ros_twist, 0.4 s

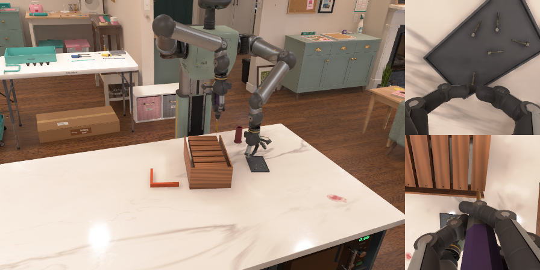R 414 -81 1041, 4 0 -100, -99 12 -4, 23, tips 0 -11 144, 23 -8 141, 0 30 147, -23 -8 141. L 513 85 790, -2 5 -100, 50 -86 -6, 8, tips 0 13 129, 23 -102 129, 0 -12 130, -23 -103 129. Base. Camera 1864 -816 1729, -81 36 -46, 38 92 5

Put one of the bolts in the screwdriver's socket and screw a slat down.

right_twist: {linear: {x: 0.001, y: -0.001, z: -0.007}, angular: {x: 0.00, y: 0.00, z: 0.00}}
right_gripper: {position: 0.008}
right_thumb: {thumb_x: 0.000, thumb_y: 0.000, thumb_z: 0.000}
right_index: {index_x: 0.000, index_y: 0.000, index_z: 0.000}
right_middle: {middle_x: 0.000, middle_y: 0.000, middle_z: 0.000}
right_ring: {ring_x: 0.000, ring_y: 0.000, ring_z: 0.000}
left_twist: {linear: {x: 0.000, y: 0.000, z: 0.000}, angular: {x: 0.00, y: 0.00, z: 0.00}}
left_gripper: {position: 0.008}
left_thumb: {thumb_x: 0.000, thumb_y: 0.000, thumb_z: 0.000}
left_index: {index_x: 0.000, index_y: 0.000, index_z: 0.000}
left_middle: {middle_x: 0.000, middle_y: 0.000, middle_z: 0.000}
left_ring: {ring_x: 0.000, ring_y: 0.000, ring_z: 0.000}
cmd_vel: {linear: {x: 0.000, y: 0.000}, angular: {z: 0.000}}
